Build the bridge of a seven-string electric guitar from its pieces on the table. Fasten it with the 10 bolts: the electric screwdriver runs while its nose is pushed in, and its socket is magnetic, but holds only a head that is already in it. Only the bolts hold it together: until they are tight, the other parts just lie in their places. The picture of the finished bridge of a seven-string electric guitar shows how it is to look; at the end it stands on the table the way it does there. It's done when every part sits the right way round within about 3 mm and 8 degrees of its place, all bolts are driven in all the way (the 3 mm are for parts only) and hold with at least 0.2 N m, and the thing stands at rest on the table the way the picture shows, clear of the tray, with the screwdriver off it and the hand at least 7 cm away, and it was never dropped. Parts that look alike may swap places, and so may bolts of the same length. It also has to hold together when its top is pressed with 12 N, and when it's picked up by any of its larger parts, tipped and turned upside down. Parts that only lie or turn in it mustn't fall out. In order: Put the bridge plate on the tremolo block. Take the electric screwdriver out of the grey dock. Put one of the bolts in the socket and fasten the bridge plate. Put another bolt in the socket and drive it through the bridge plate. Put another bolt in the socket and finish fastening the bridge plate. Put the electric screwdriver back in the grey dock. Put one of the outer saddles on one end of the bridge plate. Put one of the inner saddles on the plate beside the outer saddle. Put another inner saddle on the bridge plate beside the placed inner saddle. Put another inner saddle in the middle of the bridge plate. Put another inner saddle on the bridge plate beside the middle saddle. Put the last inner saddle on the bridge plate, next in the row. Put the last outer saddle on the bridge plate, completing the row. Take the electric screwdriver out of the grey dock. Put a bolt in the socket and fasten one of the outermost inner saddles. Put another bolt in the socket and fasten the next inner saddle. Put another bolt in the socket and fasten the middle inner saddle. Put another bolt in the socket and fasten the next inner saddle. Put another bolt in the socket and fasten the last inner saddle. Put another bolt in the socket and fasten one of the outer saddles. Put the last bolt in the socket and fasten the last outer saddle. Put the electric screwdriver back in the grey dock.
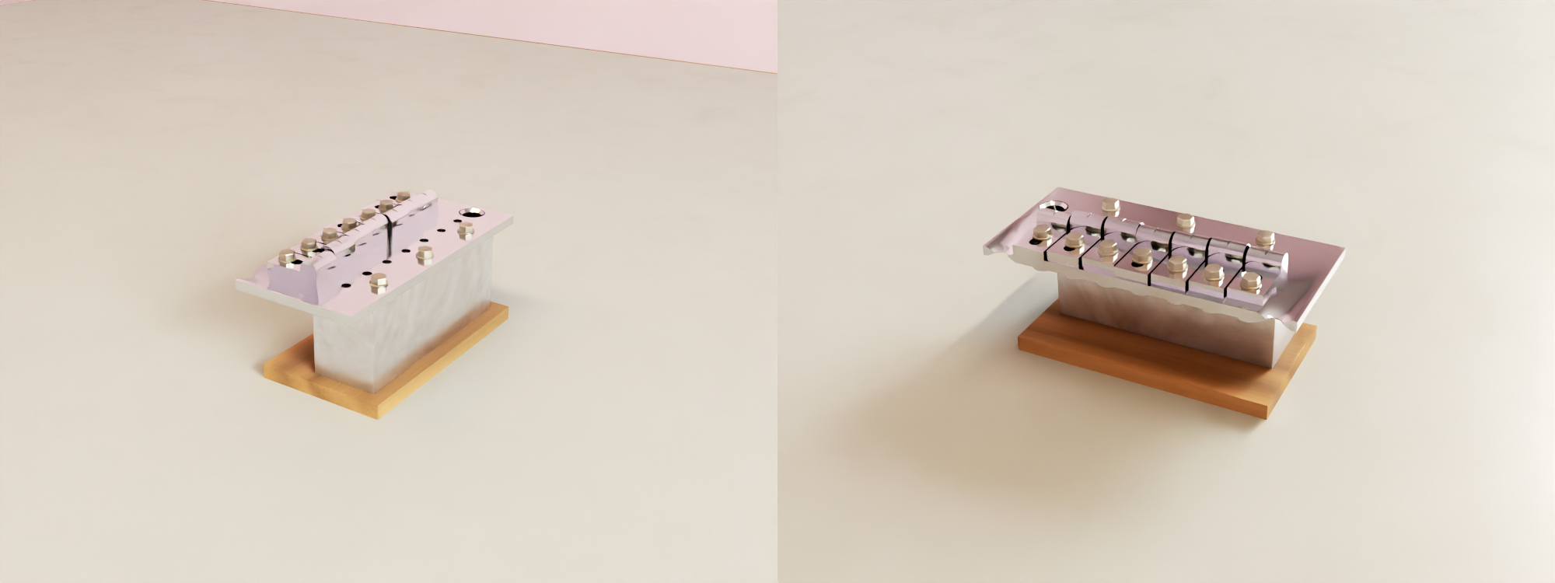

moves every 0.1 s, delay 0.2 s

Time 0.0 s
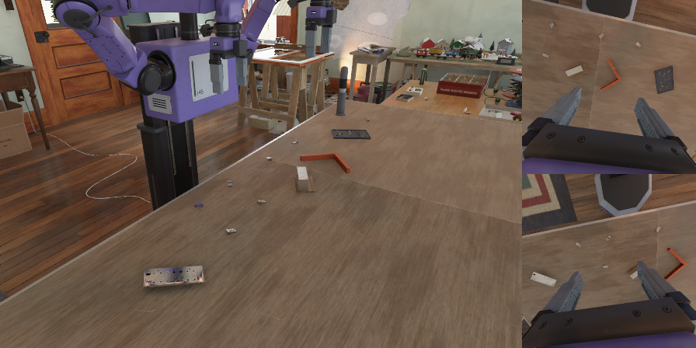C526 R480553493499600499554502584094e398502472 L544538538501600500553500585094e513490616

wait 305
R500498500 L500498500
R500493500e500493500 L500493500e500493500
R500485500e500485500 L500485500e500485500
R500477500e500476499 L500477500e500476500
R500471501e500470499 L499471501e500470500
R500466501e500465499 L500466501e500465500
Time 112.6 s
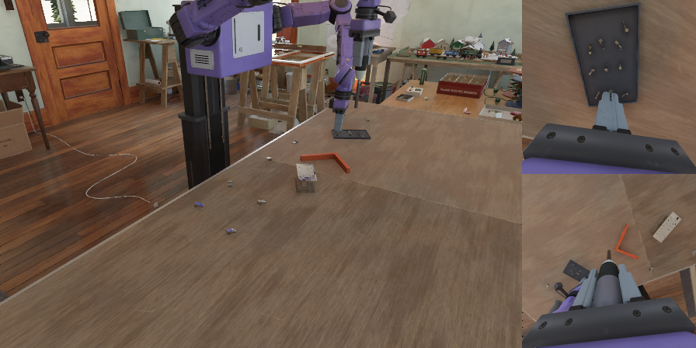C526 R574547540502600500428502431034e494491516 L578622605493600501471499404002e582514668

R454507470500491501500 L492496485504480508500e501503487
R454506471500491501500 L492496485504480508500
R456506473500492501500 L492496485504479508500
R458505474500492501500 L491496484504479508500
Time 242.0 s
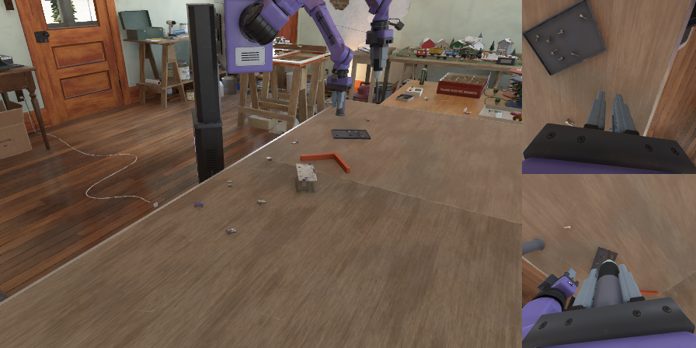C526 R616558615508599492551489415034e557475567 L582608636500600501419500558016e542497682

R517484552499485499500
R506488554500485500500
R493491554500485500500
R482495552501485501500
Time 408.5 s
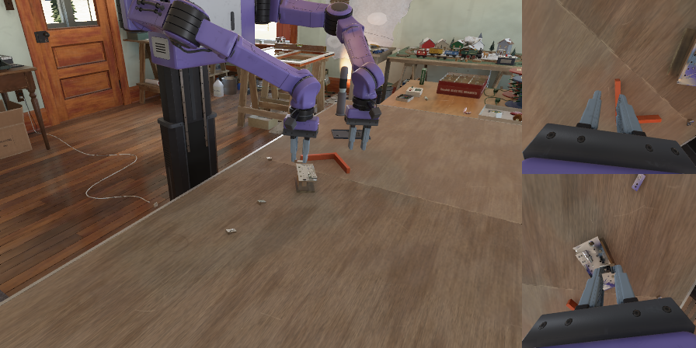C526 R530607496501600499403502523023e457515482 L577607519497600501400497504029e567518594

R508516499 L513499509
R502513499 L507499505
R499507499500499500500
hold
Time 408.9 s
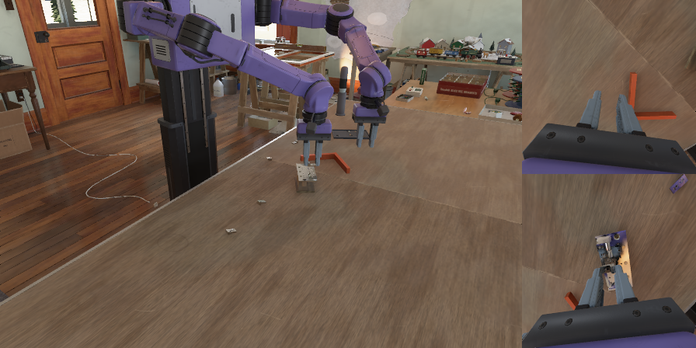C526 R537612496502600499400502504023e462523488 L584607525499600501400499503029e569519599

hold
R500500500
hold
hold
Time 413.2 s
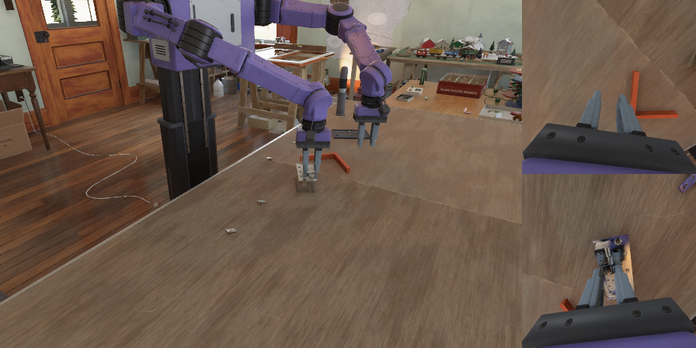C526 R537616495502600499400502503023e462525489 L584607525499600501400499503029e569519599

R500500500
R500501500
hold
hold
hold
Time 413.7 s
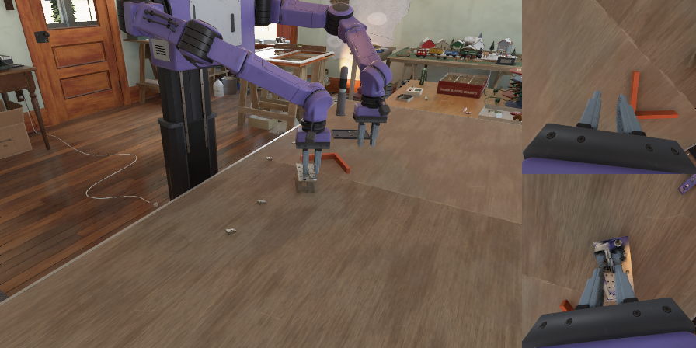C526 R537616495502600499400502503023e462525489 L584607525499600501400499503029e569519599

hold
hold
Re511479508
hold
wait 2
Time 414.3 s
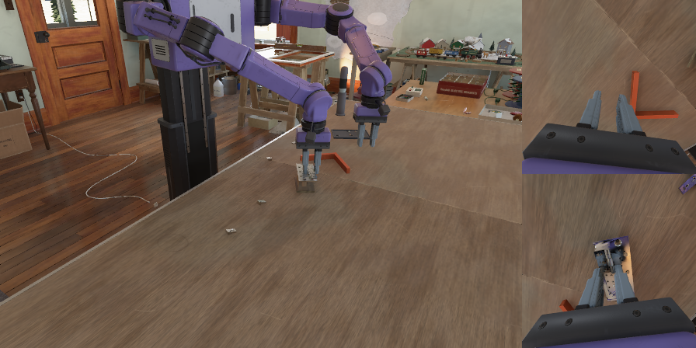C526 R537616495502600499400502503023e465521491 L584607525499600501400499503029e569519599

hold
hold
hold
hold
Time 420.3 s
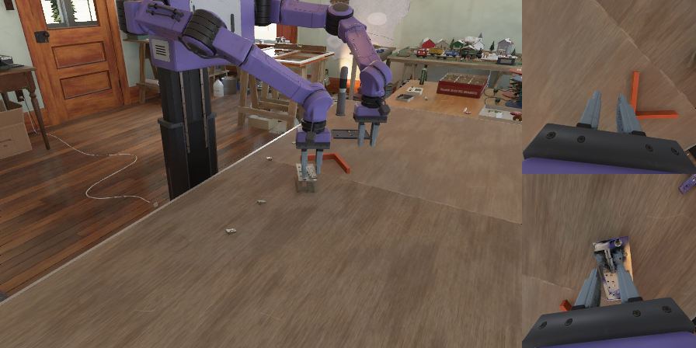C526 R537616495502600499400502503028e465520491 L584607525499600501400499503029e569519599

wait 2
R500498500
R500488500500502499500
R498479498500505499500
R490478492501511497500
R481485487503516497500
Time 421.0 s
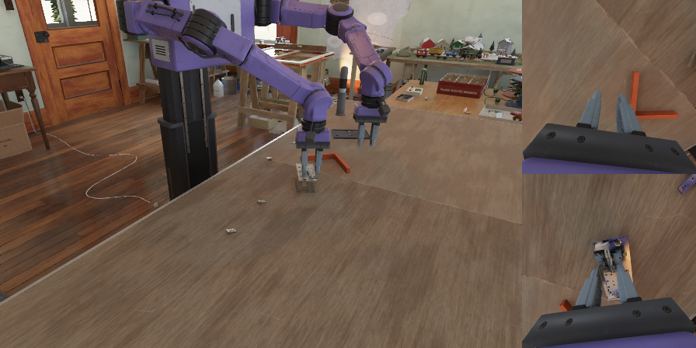C526 R537615495502600499400502504029e465519491 L584607525499600501400499503029e569519599

R474494483504519496500
R472500481504520496500
R472503481504520496500e472491477
R473503481505520497497
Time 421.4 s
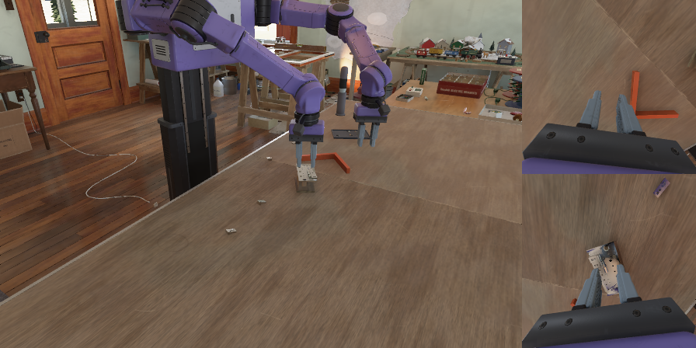C526 R530609490507600501403506524029e457509482 L584607525499600501400499503029e569519599

R474503481506520497500
R474503480506520497500
R474505481506520496500
R475505482506520496500
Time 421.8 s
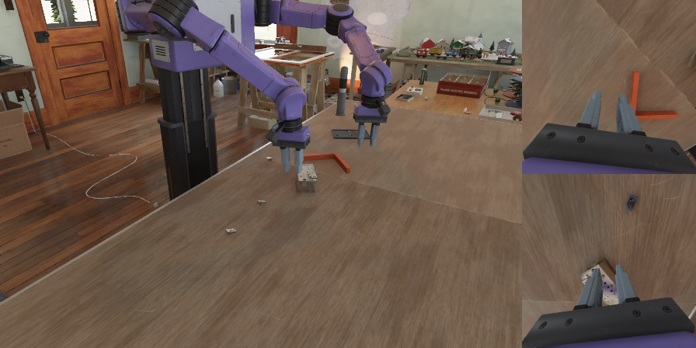C526 R520610483512599505413508548026e447507475 L584607525499600501400499503029e569519599

R475505482506520497500
R476506482506520497500
R476507482506520497500
R477508483507520496500e471506489
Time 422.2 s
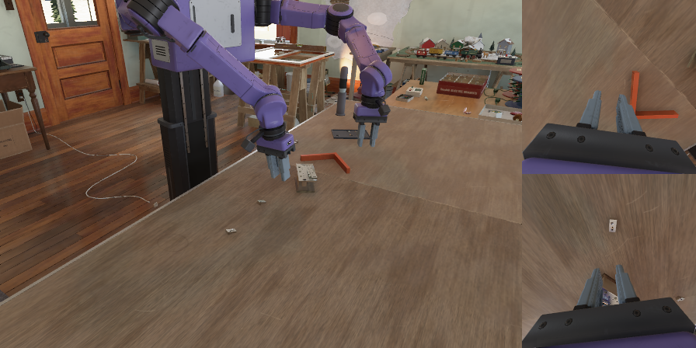C526 R512612477518598508426508567026e439506471 L584607525499600501400499503029e569519599

R479510484507519496500
R483513488507517497500
R489517493504511498500
R496516498502505499500
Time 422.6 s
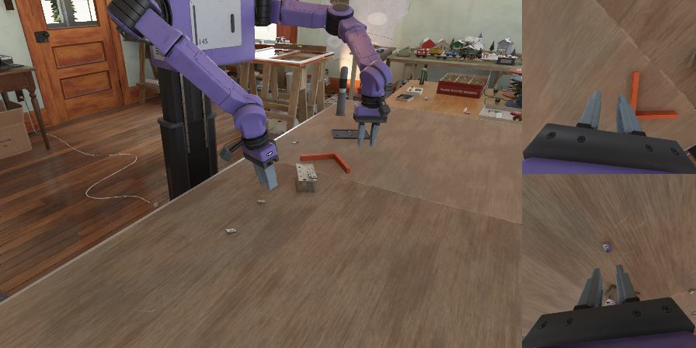C526 R504615470525596511446504584026e429507467 L584607525499600501400499503029e569519599

R499511501
hold
hold
hold
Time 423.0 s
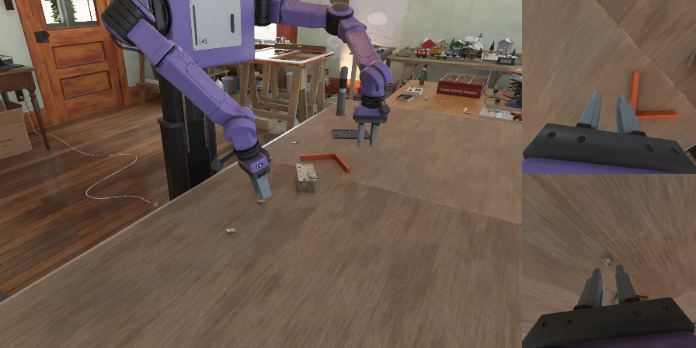C526 R501620469527595512454501589026e427511466 L584607525499600501400499503029e569519599

hold
hold
hold
hold
hold
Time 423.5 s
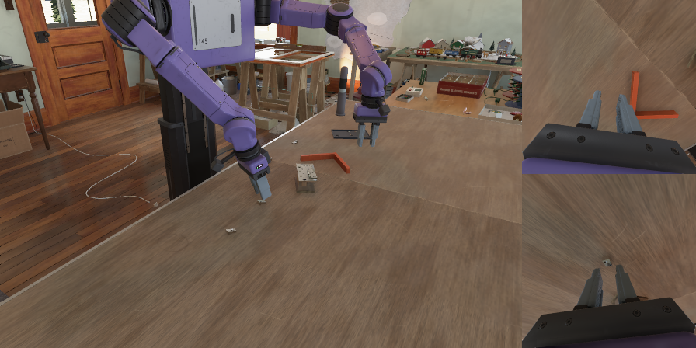C526 R501620469527595512454502589026e427511466 L584607525499600501400499503029e569519599

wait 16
R500501500500499500500
R500503500500498500500
R500505500500497500500
R500505501500497500500
R500505501500496500500
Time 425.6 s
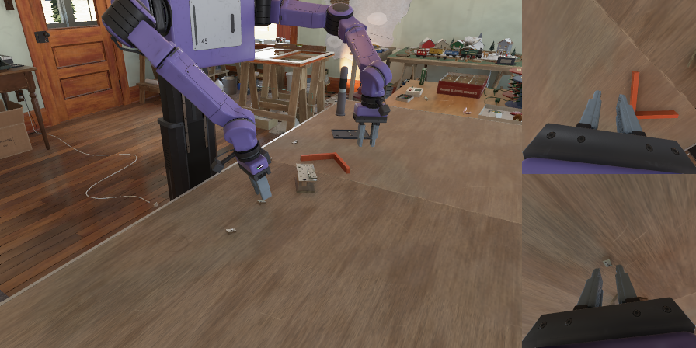C526 R501621469527595513453501588026e428512466 L584607525499600501400499503029e569519599

R500499500500500500500
R500497500500501500500
hold
hold
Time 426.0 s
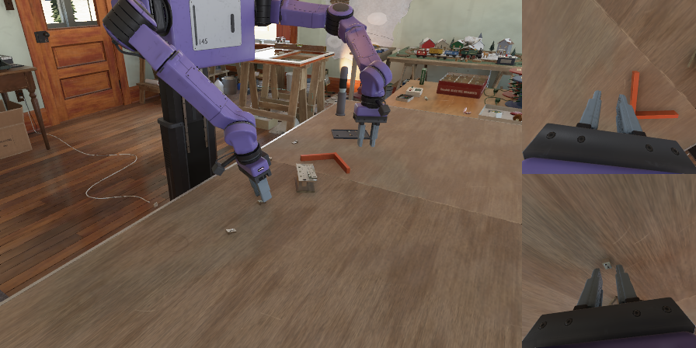C526 R501622469527595513451501587026e428512466 L584607525499600501400499503029e569519599

hold
hold
R500500500500499500474
hold
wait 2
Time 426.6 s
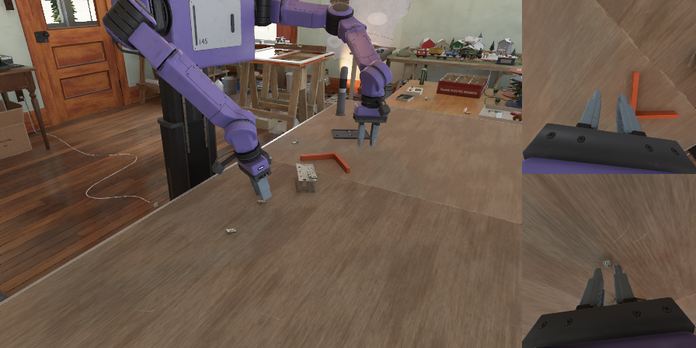C526 R501622469527595514451501587000e428512466 L584607525499600501400499503029e569519599

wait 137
R500500500500500500526
hold
hold
hold
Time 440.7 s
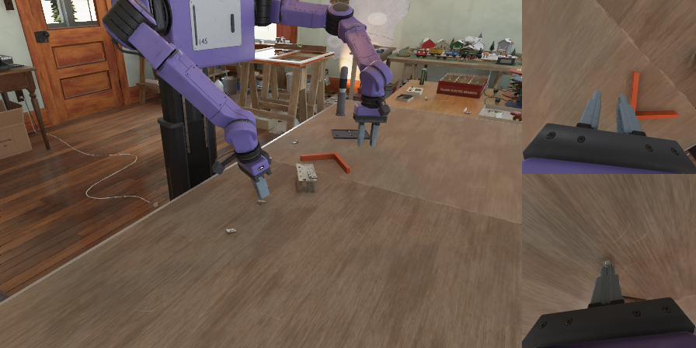C526 R501622469527595514451501587015e428512466 L584607525499600501400499503029e569519599

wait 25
R500501500
R500503500500499500500
R499504500500498500500
R499505500500497500500
R499505499500497500500
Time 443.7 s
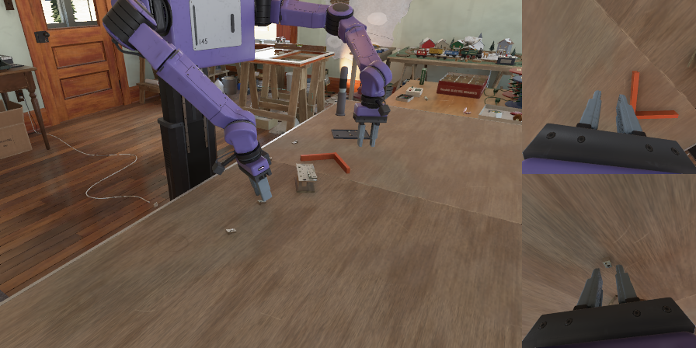C526 R501622469527595514450501587026e428513466 L584607525499600501400499503029e569519599

R500505499500497500500
R499505499500497500500
R499505500500497500500
R500504500
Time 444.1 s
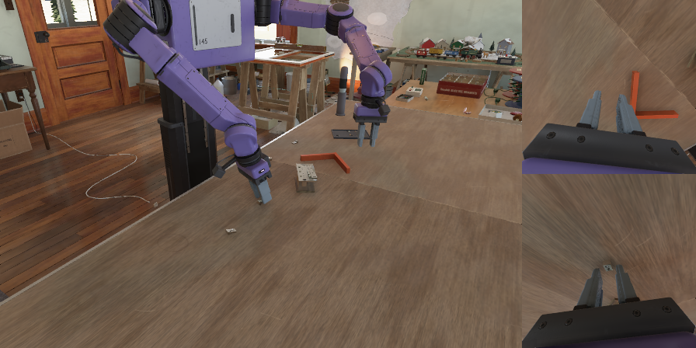C526 R501624468526595515447501585026e428515466 L584607525499600501400499503029e569519599

R500504500
R500503500
R500503500
R500503500
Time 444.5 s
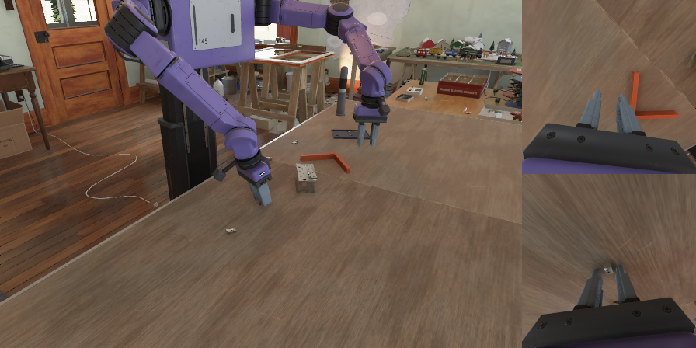C526 R501626468526595516445501584026e428517467 L584607525499600501400499503029e569519599

R501503500
R500500500
hold
hold
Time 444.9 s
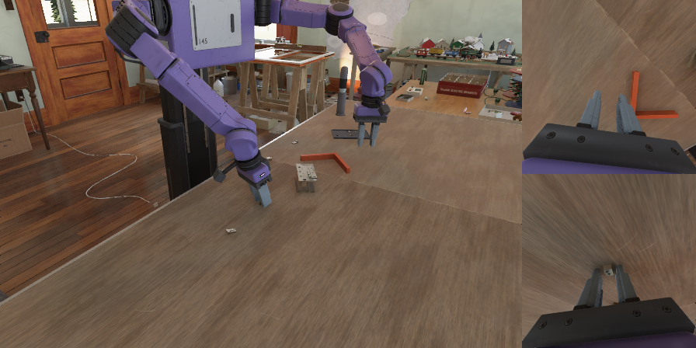C526 R501626468526595515445501584026e428517467 L584607525499600501400499503029e569519599

hold
hold
hold
R500500500500500500474
hold
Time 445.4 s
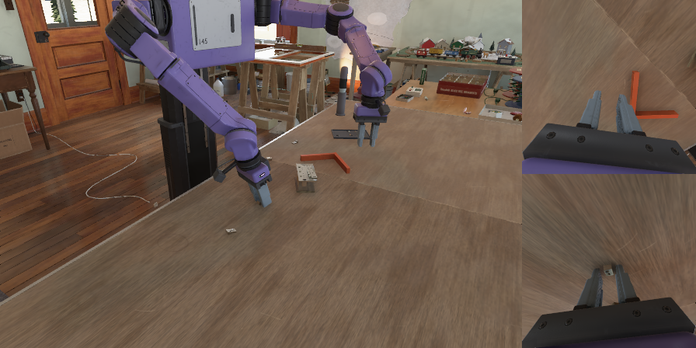C526 R501626468526595515445501584026e428517467 L584607525499600501400499503029e569519599

hold
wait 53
R500499500 L499499500
R500491500501501500500 L490496497497498503500
R500483501503502501500 L479491494493496507500
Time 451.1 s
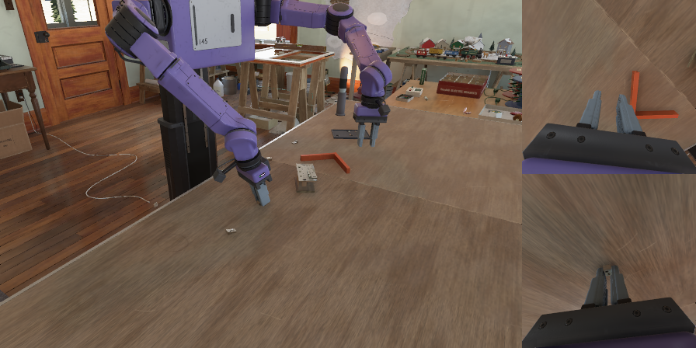C526 R501626468526595515445501584012e428517467 L584607525499600501400499503029e569519599

R500480502508505503500 L467486492489494511500
R500482504513508506500 L459484491487493514509
R501486507516510507500 L456482489486493515500
R503489509517511507500 L455482488486493516500
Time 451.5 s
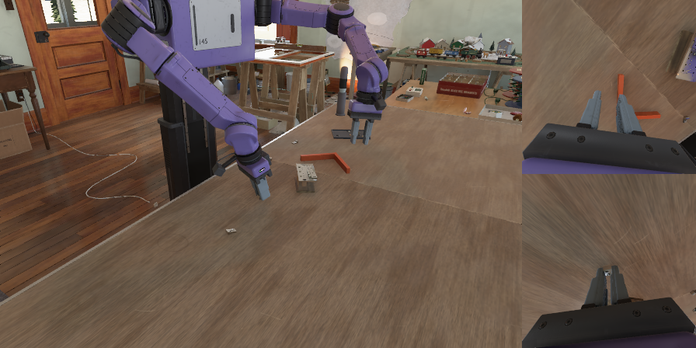C526 R501621468524595520449495586012e427515466 L576604523490599491401490498029e570518603

R505490510517511507500 L456480488485492516500
R505491511518511507500 L456479488485492516500
R506491512518510507500 L455479489485492516500
R506492512517511507500 L455479489486492516500
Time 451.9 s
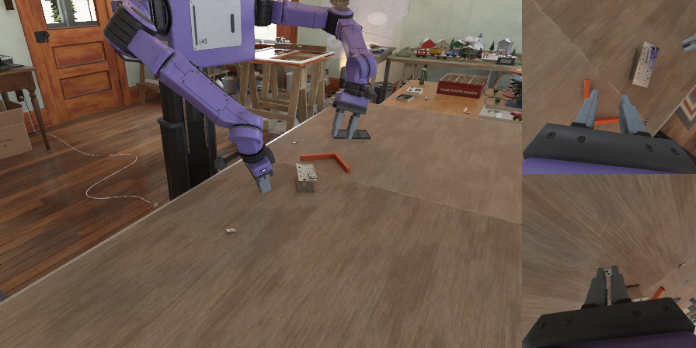C526 R503616472519590539464469588012e428518467 L558596518472591469406468492038e572521614

R506492511517511507500 L454479488486492516500
R506493511517511507500 L455480487485492516500
R507493511517511507500 L458484486485493515500
R507492512517511507500 L462489484487493514500
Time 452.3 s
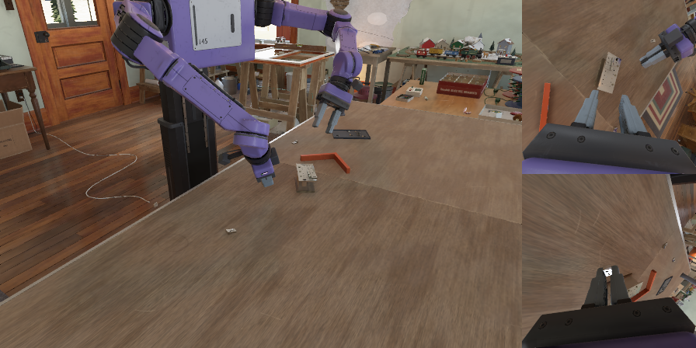C526 R505613475518581555480448583012e431522468 L542588514459577451415449490038e571525621

R508492512517511507500 L472498484491495510500
R508492511518511507500 L482505486495497506500
R508492510518511507500 L491506491
R508492510518511507500
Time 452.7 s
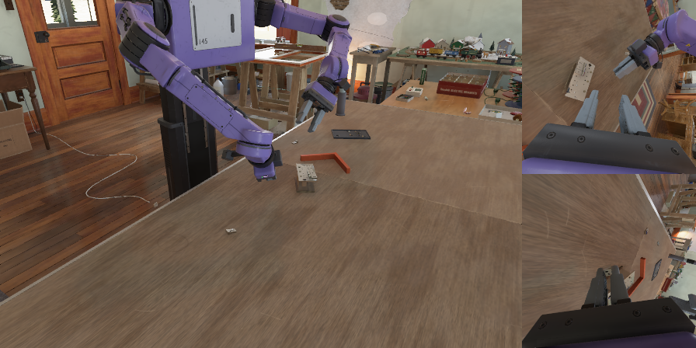C526 R507611479519571567495432573012e433525469 L532586509454565440422437492038e570529621

R508492510517511507500
R508492510517511507500
R508492510517511507500
R508491510517511507500
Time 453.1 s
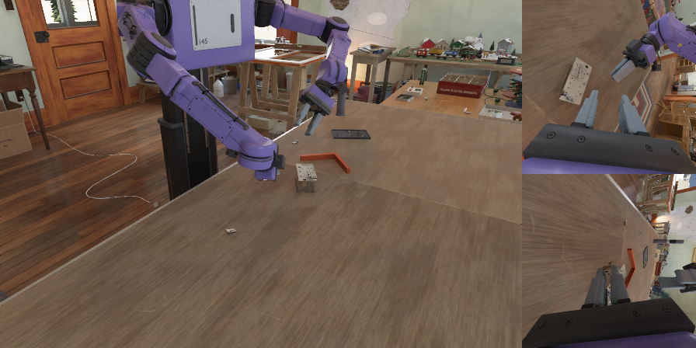C526 R510608483524555580513417554012e436532472 L530587507454564439423436492038e570530619

R508492510517511507500
R509492510517511507500
R509492509518511507500 L500500500
R509492509518511508500
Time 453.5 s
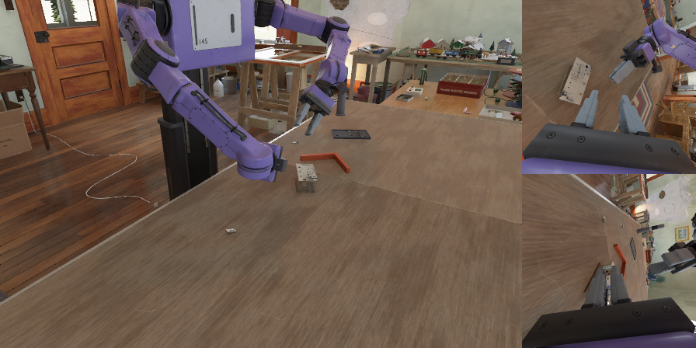C526 R513606486530542586525410535012e437535474 L530588507454564439423436492038e570530620

R509491508517511507500
R509492508517511507500
R509492507517511507500 L500500500
R509492508517511507500
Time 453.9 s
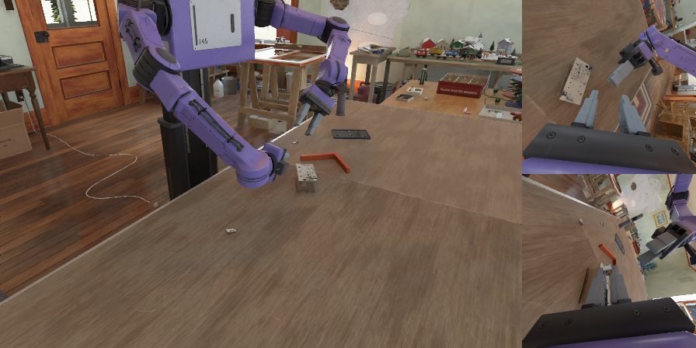C526 R516603489539526588537408511012e436539475 L530588507454564439423436492038e570530619

R509491507517511507500
R509492507517511507500e487509500
R509492507517511507500
R509492507517512507500
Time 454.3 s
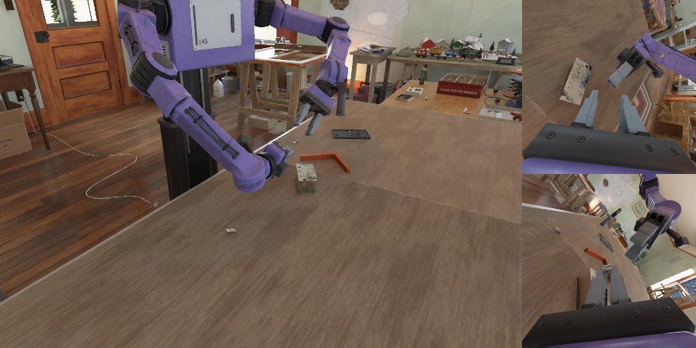C526 R519601491550511586546412485012e434542476 L530588507454564439423436492038e570530619

R509492506517512507500
R509492506518511507500
R509493507518511507500
R509493507517511507500
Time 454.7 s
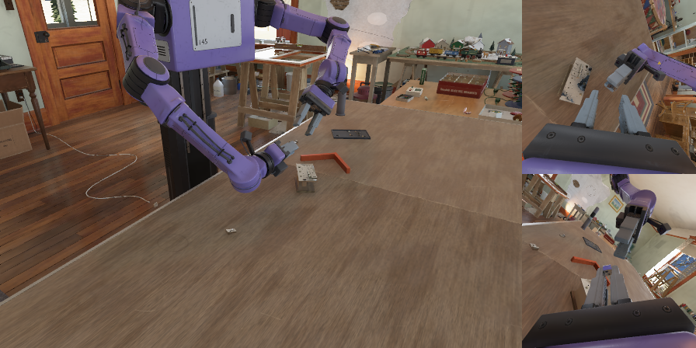C526 R522598494561498579549423460012e429545475 L530588507454564439423436492038e570530619

R509493507517511507500
R508493506517511507500
R508493506517511507500
R508494505516511507500
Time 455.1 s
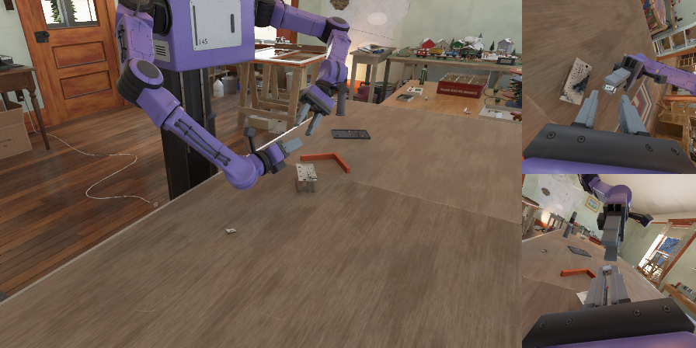C526 R526596497572488568549439438012e425547475 L530588507454564439423436492038e570530619

R506496504511508505500
R503498502506504503500
hold
hold
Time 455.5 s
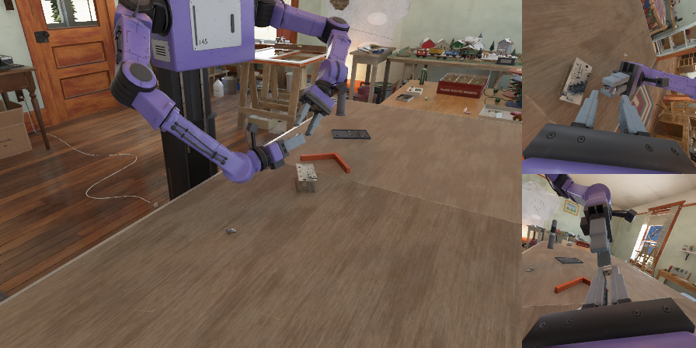C526 R528594499581483557545455423012e421548475 L530588507454564439423436492038e570530619

hold
R500500500
hold
hold
hold
hold
hold
hold
hold
hold
R500500500
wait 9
L499501499
L498503498
L497504497
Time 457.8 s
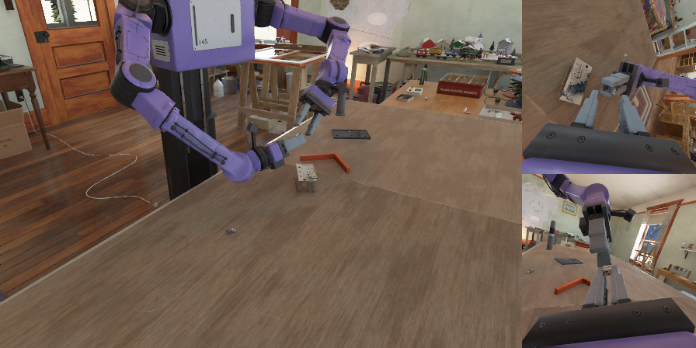C526 R528594499581483556545455422012e421548475 L530588507454564439423436492038e570530619

L497505497
L497505496499501499500
L497505497
L497504497
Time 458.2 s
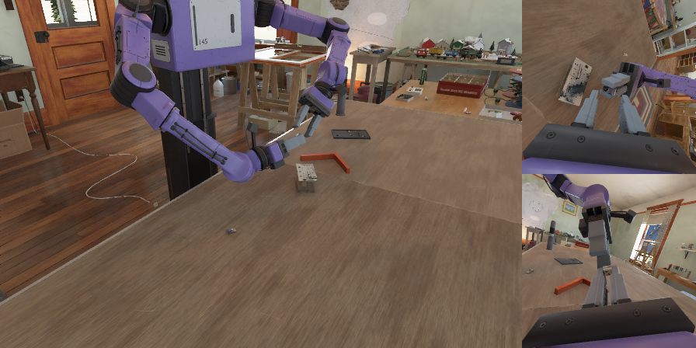C526 R528594499581483556545455422012e421548475 L529589506453564439423436492038e570531618

L496504497
L496504497
L497504497
L498504497
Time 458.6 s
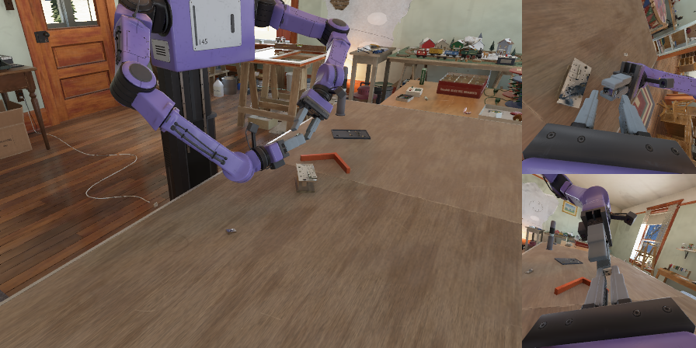C526 R528594499581483556545455422012e421548475 L528591505453564438423437493038e569532616

L498503497
L498502498
hold
L499500499
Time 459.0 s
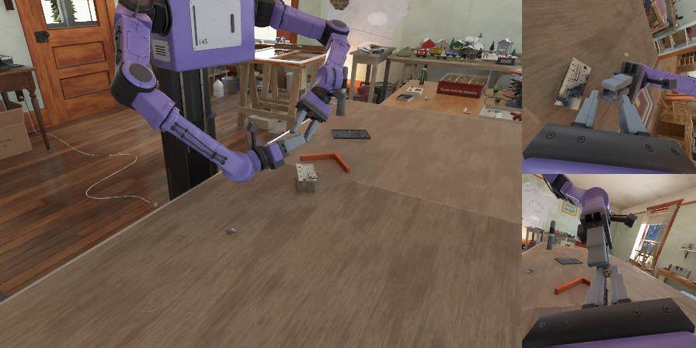C526 R528594499581483556545455422012e421548475 L527592504454564438423437493038e569533615

hold
L500500500500500500462
L500500500
hold
